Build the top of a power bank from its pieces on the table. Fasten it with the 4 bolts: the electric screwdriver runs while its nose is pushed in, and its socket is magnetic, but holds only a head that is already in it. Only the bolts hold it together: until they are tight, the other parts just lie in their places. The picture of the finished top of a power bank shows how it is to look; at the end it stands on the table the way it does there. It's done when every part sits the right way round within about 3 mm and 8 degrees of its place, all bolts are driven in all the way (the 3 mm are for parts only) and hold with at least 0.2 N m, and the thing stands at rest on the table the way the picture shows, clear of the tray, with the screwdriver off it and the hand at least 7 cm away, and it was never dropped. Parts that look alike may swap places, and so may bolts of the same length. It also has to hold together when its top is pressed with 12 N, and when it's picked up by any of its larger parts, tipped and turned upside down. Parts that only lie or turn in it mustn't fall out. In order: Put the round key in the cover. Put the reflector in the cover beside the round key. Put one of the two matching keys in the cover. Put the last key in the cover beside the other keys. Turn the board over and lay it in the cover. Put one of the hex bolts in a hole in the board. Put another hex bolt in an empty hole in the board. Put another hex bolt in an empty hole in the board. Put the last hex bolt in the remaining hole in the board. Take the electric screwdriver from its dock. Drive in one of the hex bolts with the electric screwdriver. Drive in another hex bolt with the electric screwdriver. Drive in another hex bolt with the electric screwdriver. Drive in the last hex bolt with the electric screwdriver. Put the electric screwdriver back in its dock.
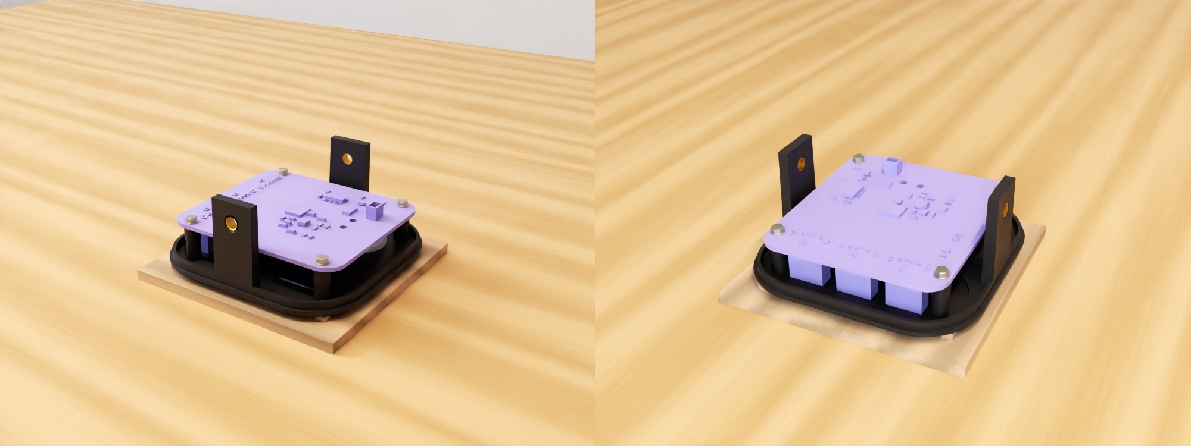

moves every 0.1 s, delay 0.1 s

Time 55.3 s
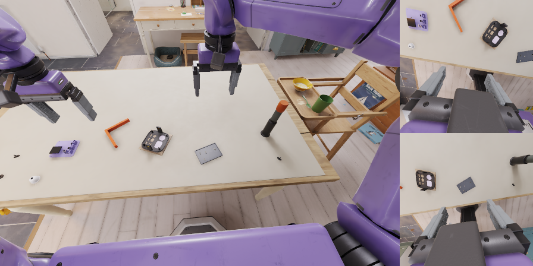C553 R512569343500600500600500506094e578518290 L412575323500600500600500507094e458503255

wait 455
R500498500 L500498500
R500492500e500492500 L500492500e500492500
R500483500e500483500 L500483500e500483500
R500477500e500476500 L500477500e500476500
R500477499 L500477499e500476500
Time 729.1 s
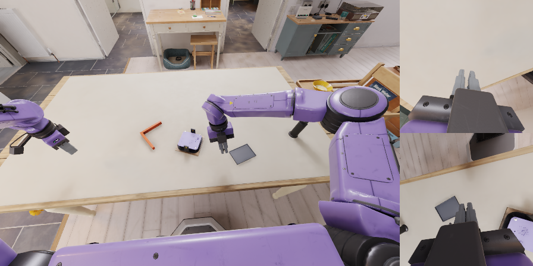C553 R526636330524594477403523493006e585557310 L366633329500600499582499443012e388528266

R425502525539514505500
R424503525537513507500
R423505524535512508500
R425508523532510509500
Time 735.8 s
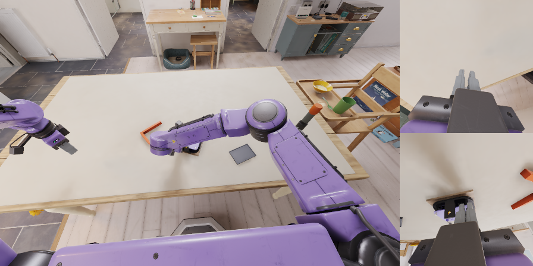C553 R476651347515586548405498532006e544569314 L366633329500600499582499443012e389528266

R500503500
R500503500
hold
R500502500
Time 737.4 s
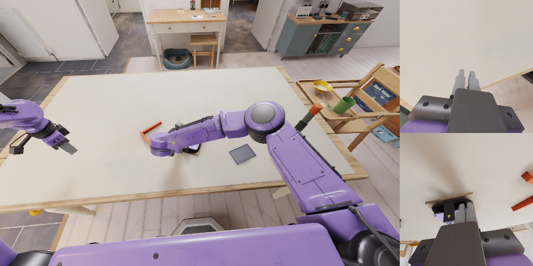C553 R476653347515586548405498532006e544570314 L366632329500600499582499443012e389528266

hold
hold
hold
hold
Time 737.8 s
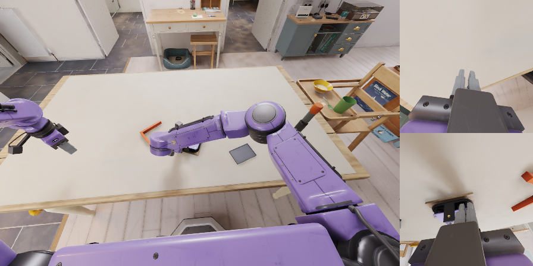C553 R476652347515586548405498532006e544570314 L366632329500600499582499443012e389528266

hold
hold
hold
hold
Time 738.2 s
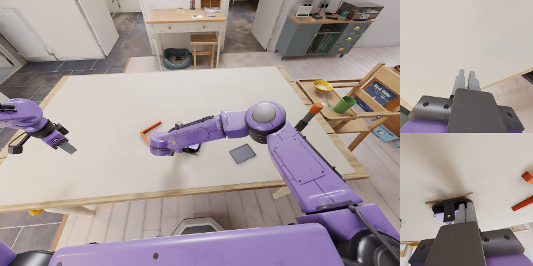C553 R476652347515586548405498532006e544570314 L366632329500600499582499443012e389528266

hold
hold
hold
hold
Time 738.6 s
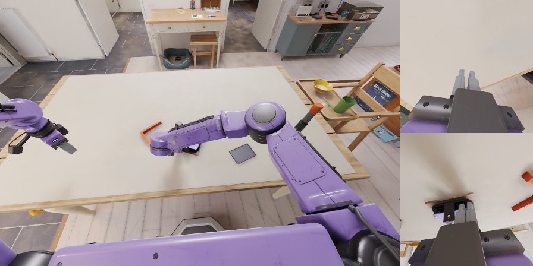C553 R476652347515586548405498532006e544570314 L366632329500600499582499443012e389528266

hold
hold
hold
hold
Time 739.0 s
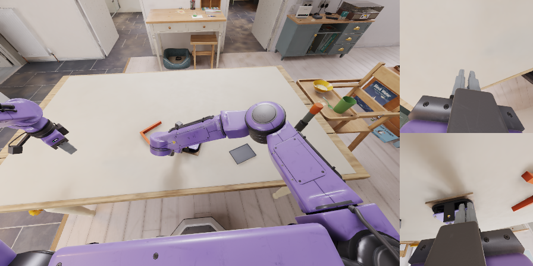C553 R476652347515586548405498532006e544570314 L366632329500600499582499443012e389528266

hold
hold
hold
hold
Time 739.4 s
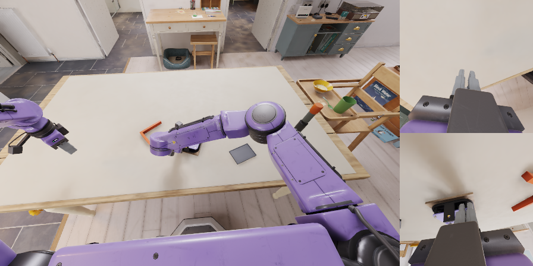C553 R476652347515586548405498532006e544570314 L366632329500600499582499443012e389528266

hold
hold
hold
hold
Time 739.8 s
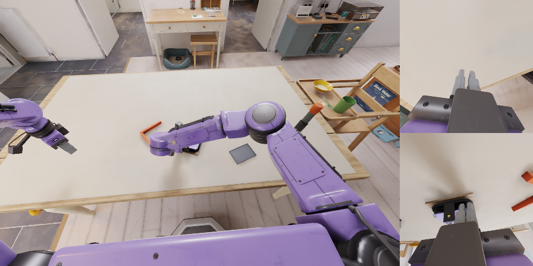C553 R476652347515586548405498532006e544570314 L366632329500600499582499443012e389528266

hold
hold
hold
hold
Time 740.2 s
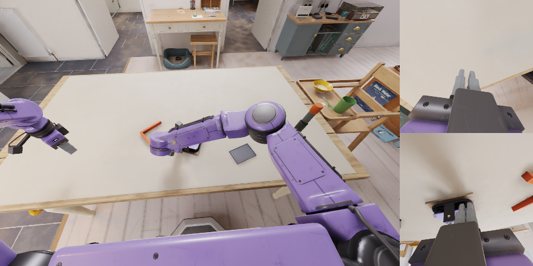C553 R476652347515586548405498532006e544570314 L366632329500600499582499443012e389528266

hold
hold
hold
hold
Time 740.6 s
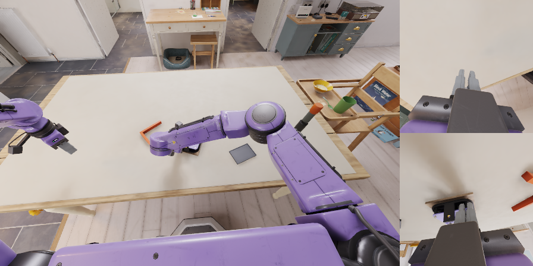C553 R476652347515586548405498532006e544570314 L366632329500600499582499443012e389528266

hold
hold
hold
hold
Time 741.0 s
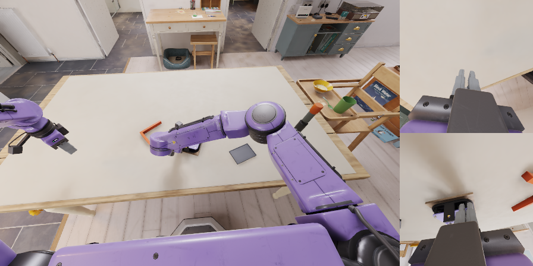C553 R476652347515586548405498532006e544570314 L366632329500600499582499443012e389528266

hold
hold
hold
hold
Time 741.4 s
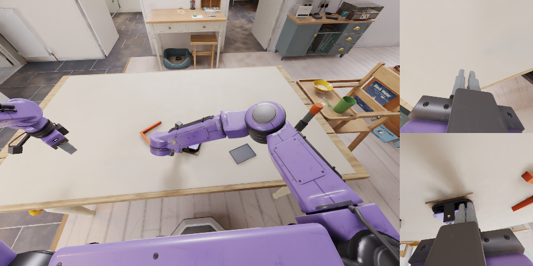C553 R476652347515586548405498532006e544570314 L366632329500600499582499443012e389528266

hold
hold
R500500500500500500514
R500500500500500500506
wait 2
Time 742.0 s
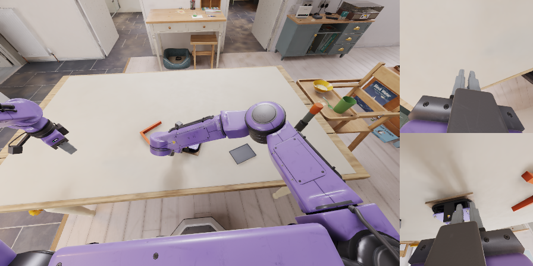C553 R476652347515586548405498532012e544570314 L366632329500600499582499443012e389528266

hold
hold
hold
hold
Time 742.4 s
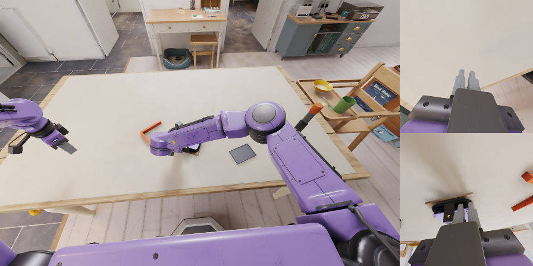C553 R476652347515586548405498532012e544570314 L366632329500600499582499443012e389528266

hold
hold
hold
hold
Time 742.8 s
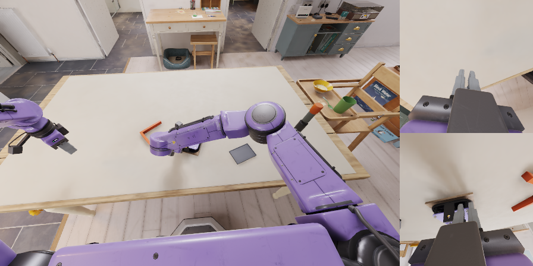C553 R476652347515586548405498532012e544570314 L366632329500600499582499443012e389528266

hold
hold
hold
hold
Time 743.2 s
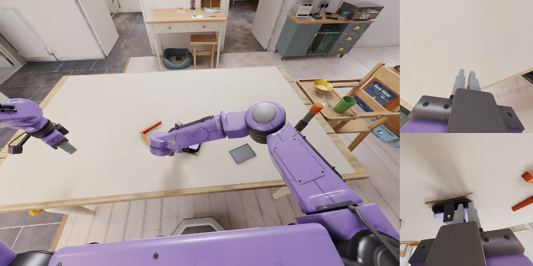C553 R476652347515586548405498532012e544570314 L366632329500600499582499443012e389528266

hold
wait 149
R501498500
R501490500
R501479500
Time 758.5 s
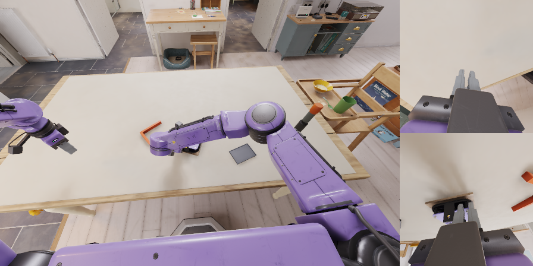C553 R476652347515586548405498532012e544570314 L366632329500600499582499443012e389528266

R501464501
R500456501
R500458501
R499467500
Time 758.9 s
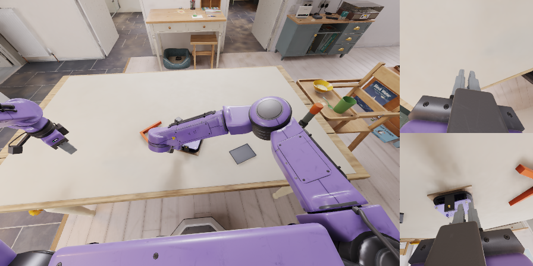C553 R476644347514586548405498532012e546565314 L366632329500600499582499443012e389528266

R500480499
hold
R500496500
hold
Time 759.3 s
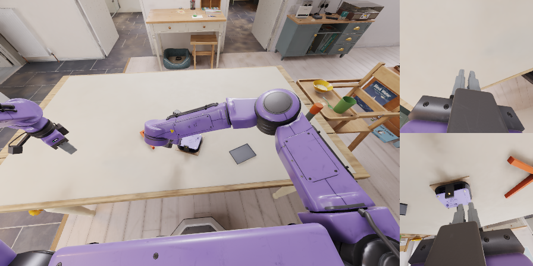C553 R476636347515586548405498532012e547561314 L366632329500600499582499443012e389528266

hold
hold
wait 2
B506500500
B520500500
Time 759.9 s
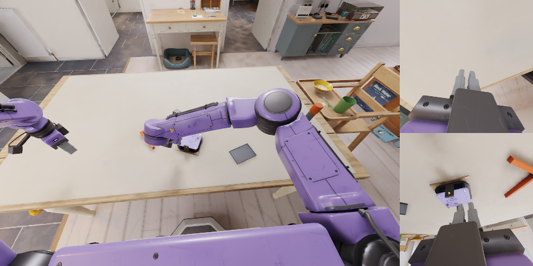C553 R476635347515586548405498532012e547561314 L366632329500600499582499443012e389528266

B534500501
B539500501
B531500500
B516500500
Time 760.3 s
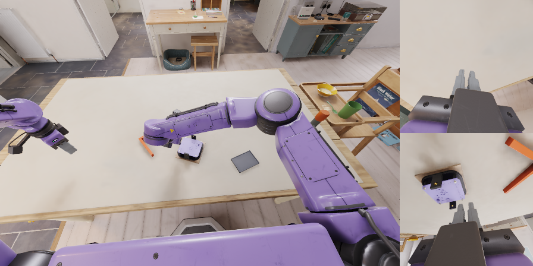C553 R476636347515587548405498532012e547560311 L366632328500600499582499443012e389528264

hold
hold
hold
hold
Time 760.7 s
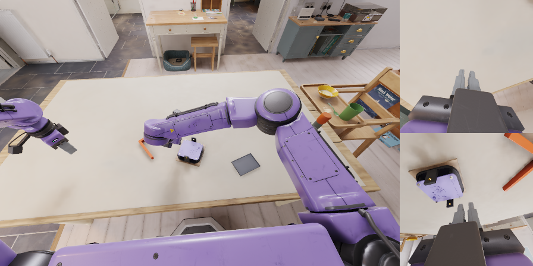C552 R476635348515586548405498532012e547561315 L366631330500600500582500443012e389528268

hold
hold
hold
hold
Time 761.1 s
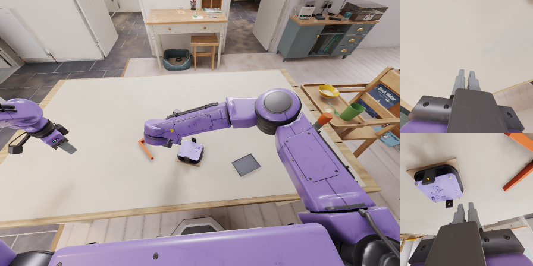C553 R476636347515586548405498532012e547561314 L366632329500600499582499443012e389528266

hold
hold
hold
hold
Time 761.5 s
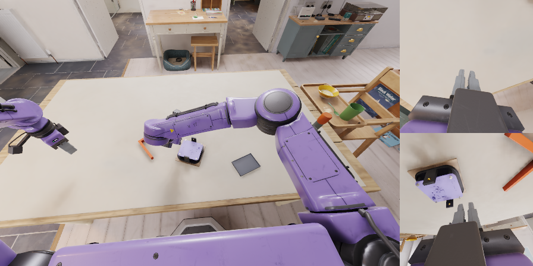C553 R476636347515587548405498532012e547560313 L366632329500600499582499443012e389528266

hold
hold
hold
hold
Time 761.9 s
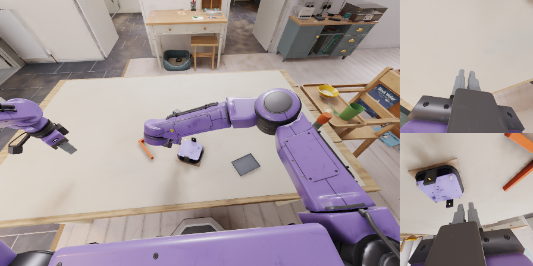C553 R476636347515586548405498532012e547561314 L366632329500600499582499443012e389528266

hold
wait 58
R501500500500500500505
R507497500500501501500
R515494501499503502500
